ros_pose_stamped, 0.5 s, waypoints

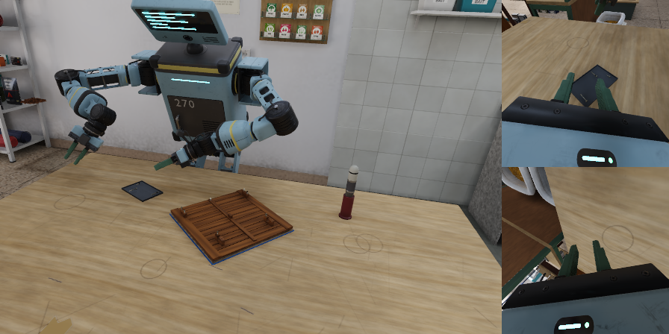R 492 -352 135, 46 -45 -77, -24 77 -59, 28. L 412 -27 120, 37 -83 -43, -92 -27 -27, 41. Base. Camera 1441 574 646, -89 -20 -41, -24 97 4
right_pose: {position: {x: 0.4915, y: -0.3521, z: 0.1348}, orientation: {x: -0.187, y: 0.921, z: -0.283, w: 0.190}}
right_gripper: {position: 0.0278}
left_pose: {position: {x: 0.4118, y: -0.0272, z: 0.1198}, orientation: {x: 0.632, y: -0.561, z: 0.487, w: 0.222}}
left_gripper: {position: 0.0406}
base: {forward: 0.0000, left: 0.0000, turn_left: 0.000}

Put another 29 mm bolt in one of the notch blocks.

right_pose: {position: {x: 0.4916, y: -0.3520, z: 0.1352}, orientation: {x: -0.187, y: 0.921, z: -0.283, w: 0.190}}
left_pose: {position: {x: 0.4182, y: -0.1029, z: 0.0858}, orientation: {x: 0.812, y: -0.346, z: 0.440, w: 0.165}}
left_gripper: {position: 0.0296}
base: {forward: 0.0000, left: 0.0002, turn_left: 0.000}
